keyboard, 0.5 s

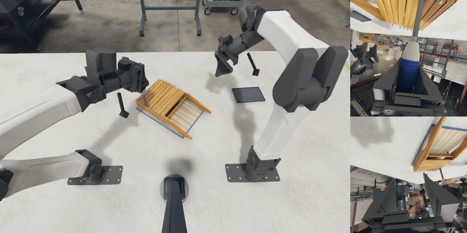R 188 455 540, -63 76 18, -27 1 -96, 70. L -124 439 444, 49 41 77, -85 2 53, 37. Camera 1392, 0 84 55, 100 0 0

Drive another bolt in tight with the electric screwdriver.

L> a1 r4 s1 i1 x10
